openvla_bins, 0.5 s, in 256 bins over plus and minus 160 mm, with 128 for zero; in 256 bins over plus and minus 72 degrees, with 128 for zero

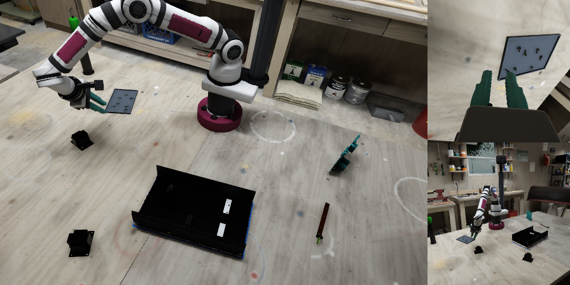R -379 -120 906, 15 19 97, -4 -98 19, 17. Camera 1432, 8 -69 -72

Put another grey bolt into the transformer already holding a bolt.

140 98 179 122 156 79 55
